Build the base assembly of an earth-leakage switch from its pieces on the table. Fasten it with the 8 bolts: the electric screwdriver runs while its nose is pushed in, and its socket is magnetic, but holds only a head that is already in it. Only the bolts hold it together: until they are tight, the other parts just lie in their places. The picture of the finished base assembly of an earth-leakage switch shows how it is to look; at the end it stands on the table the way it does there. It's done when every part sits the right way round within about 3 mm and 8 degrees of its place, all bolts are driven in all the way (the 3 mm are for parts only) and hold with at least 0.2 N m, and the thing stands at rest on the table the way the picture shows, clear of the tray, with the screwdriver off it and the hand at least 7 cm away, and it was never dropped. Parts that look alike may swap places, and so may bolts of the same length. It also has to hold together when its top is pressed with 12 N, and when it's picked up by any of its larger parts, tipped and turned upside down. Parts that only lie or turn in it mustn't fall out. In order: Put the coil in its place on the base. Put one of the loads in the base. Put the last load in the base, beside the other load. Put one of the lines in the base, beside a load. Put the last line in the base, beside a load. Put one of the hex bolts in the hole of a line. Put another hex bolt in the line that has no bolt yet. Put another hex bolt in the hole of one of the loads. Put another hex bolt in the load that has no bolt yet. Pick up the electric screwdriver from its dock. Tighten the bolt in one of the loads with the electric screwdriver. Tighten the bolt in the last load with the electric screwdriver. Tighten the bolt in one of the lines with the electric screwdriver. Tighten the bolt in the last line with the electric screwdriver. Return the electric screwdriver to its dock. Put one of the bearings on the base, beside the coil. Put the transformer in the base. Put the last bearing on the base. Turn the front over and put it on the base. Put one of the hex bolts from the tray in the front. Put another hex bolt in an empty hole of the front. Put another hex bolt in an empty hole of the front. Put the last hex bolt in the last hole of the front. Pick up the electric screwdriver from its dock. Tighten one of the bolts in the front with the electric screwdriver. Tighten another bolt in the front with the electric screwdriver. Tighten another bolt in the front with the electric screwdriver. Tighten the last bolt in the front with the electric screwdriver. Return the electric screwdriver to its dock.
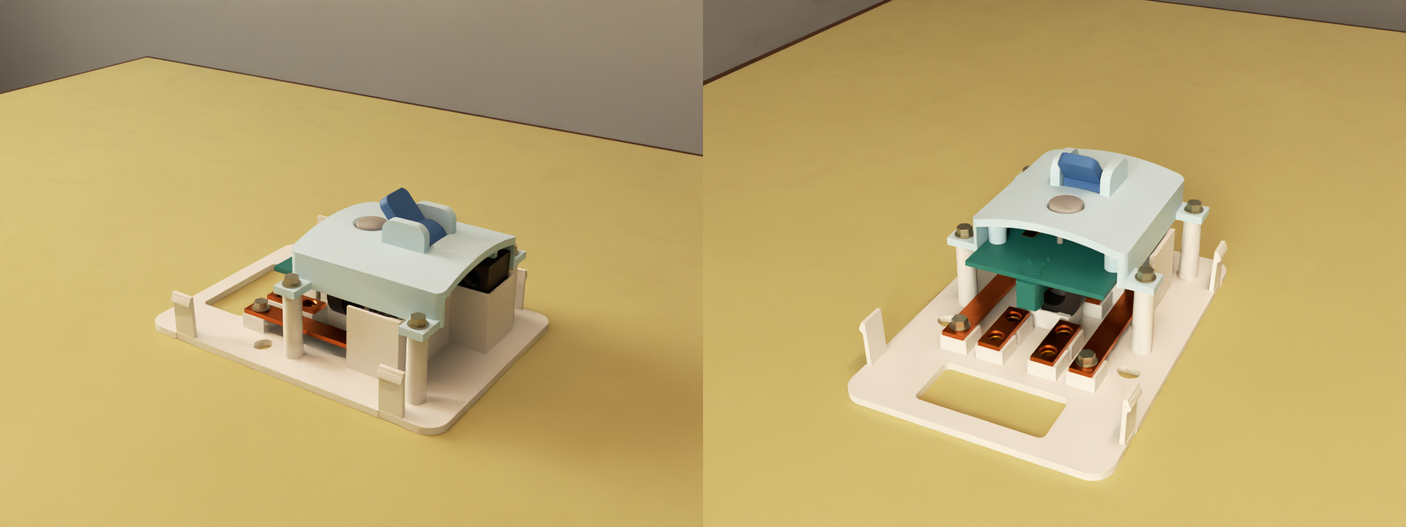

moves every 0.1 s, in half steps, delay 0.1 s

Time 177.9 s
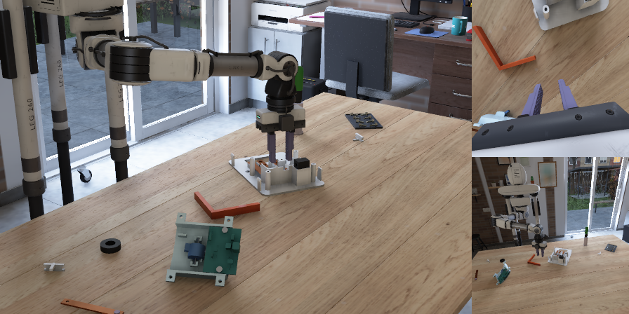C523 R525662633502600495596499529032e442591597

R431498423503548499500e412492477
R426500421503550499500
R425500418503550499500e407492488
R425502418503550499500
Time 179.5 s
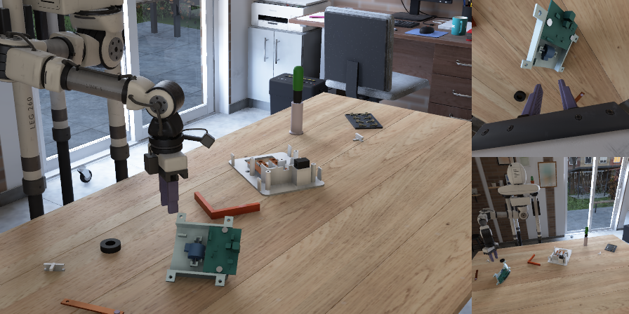C523 R460661562501600499533499406032e377589598

R427500419502550501500e479500509
R427500421502550501500
R428506424500548500500
R438518432500542500500e495512501
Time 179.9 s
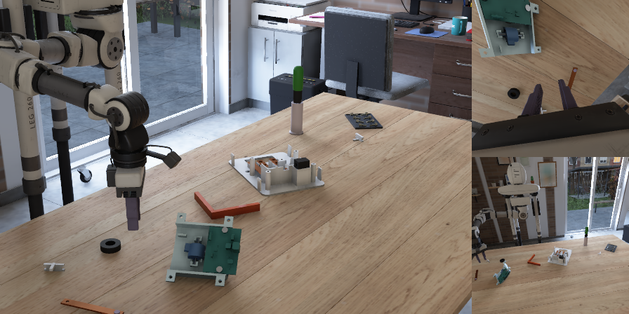C523 R444661544500600500496500400032e373591600

R448526442500536500500
R462532458499526502500
R473536471499518502500
R481540480500512500500
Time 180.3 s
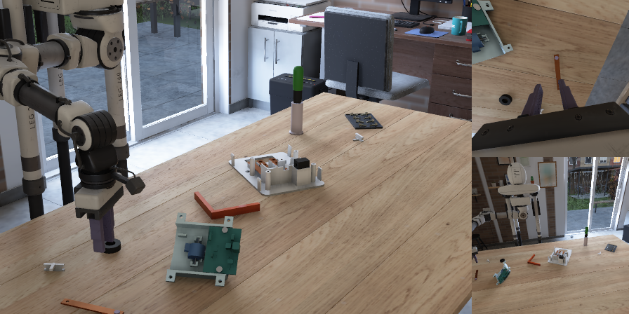C523 R434667533500600500472500404032e374595599

R486544485500510500500
R492546491e506520497
R496548495498504499500
R498548496
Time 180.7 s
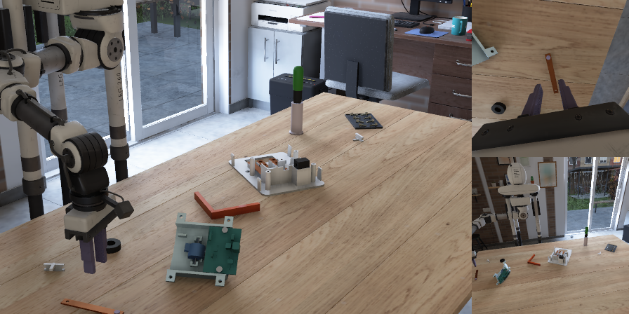C523 R431676530500600501466501406032e375599598

R497546498
R500540500
R500528500
R500514500
